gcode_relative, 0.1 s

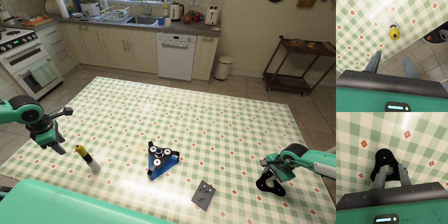R 510 -387 73, -1 1 -100, 89 45 0, 30. L 329 516 276, -1 0 -100, -73 -69 1, 52. Head 14 46. Camera 132 20 799, 67 17 -72, 24 -97 0

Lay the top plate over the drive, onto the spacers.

T1 G91 G1 X0.5 Y-0.7 Z-0.5
